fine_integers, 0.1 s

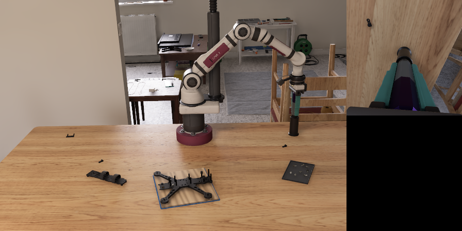R -24 463 115, 0 0 -100, -98 -19 0, 28. Camera 1703 94 830, -92 -10 -38, -9 99 -6
-2379,46317,11494,24194,-20010,29,2806

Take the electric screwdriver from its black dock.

-2379,46314,12194,24209,-20012,15,0
